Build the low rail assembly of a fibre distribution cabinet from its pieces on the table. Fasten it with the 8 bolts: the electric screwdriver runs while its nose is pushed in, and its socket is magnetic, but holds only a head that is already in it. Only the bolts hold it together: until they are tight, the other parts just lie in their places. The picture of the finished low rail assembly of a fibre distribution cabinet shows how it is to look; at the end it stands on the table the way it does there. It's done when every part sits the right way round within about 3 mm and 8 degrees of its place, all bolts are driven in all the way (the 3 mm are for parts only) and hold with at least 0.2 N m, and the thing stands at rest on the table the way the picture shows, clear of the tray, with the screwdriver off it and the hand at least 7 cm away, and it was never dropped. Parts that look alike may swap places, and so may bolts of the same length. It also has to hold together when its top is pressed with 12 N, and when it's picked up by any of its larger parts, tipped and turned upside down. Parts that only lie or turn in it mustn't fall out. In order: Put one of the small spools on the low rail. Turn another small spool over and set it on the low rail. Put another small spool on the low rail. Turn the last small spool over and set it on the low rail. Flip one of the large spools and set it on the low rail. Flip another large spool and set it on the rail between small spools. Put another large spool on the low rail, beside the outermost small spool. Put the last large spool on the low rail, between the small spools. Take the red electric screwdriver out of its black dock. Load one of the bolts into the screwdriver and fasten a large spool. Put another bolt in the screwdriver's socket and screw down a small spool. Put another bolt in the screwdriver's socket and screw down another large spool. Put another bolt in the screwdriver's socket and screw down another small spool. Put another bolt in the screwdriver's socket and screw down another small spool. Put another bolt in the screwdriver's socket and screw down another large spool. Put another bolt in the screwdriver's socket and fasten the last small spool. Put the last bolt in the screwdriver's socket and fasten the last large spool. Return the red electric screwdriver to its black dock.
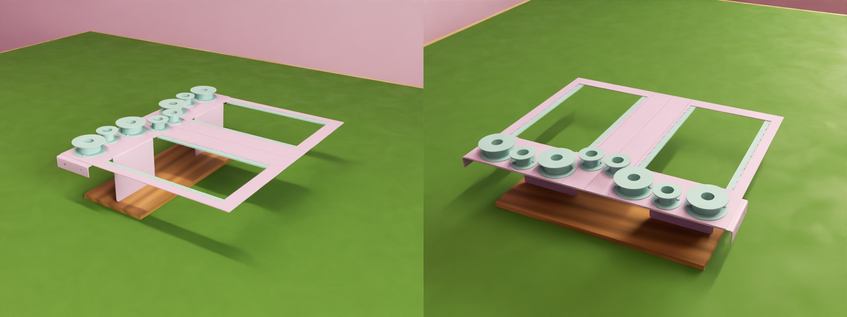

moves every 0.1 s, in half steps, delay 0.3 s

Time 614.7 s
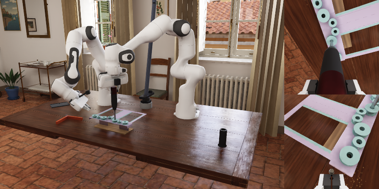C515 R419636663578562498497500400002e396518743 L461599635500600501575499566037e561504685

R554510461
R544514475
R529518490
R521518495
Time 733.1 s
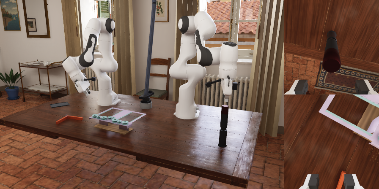C515 R409620699550587498497499400049e426499782 L615596582500600500523500597066e592500691

hold
hold
hold
hold
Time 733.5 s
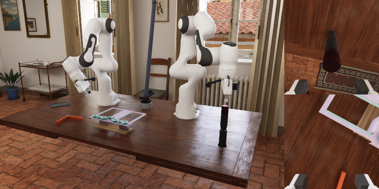C515 R409620699550587498497499400066e426499782 L615596582500600500523500597066e592500691

hold
hold
hold
hold
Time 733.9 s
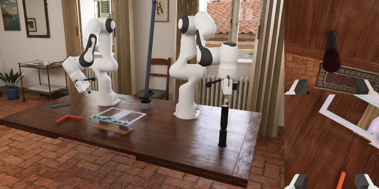C515 R409620699550587498497499400066e426499782 L615596582500600500523500597066e592500691

hold
hold
hold
hold
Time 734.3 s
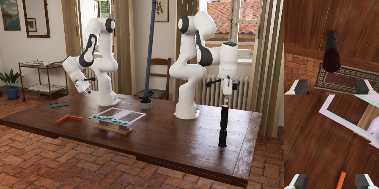C515 R409620699550587498497499400066e426499782 L615596582500600500523500597066e592500691

done
